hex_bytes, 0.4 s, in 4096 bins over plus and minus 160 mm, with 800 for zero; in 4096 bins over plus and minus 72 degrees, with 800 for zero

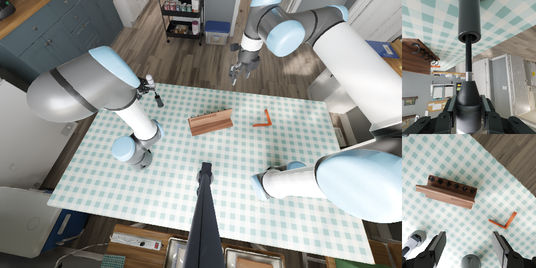R 183 456 502, 0 100 0, 85 0 52, 71. L -318 640 636, 88 35 33, -35 -1 94, 35. Camera 842, 0 91 42, 100 0 0

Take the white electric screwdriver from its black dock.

ADB44A6E27FC80355A2C15A86718C684E7FC815B32
